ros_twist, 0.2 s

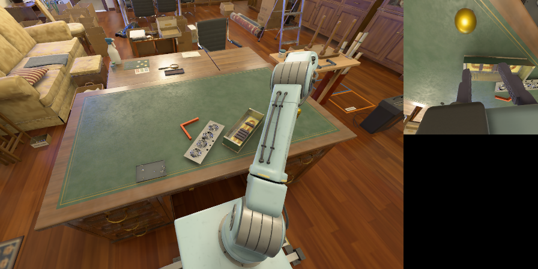R 526 -467 995, -2 -1 -100, -76 64 1, 44. Base. Camera 14 161 1524, 62 -20 -76, -30 -95 0

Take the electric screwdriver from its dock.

twist: {linear: {x: -0.094, y: -0.167, z: 0.002}, angular: {x: 0.04, y: -0.02, z: 0.05}}
gripper: {position: 0.044}
cmd_vel: {linear: {x: 0.000, y: 0.000}, angular: {z: 0.00}}
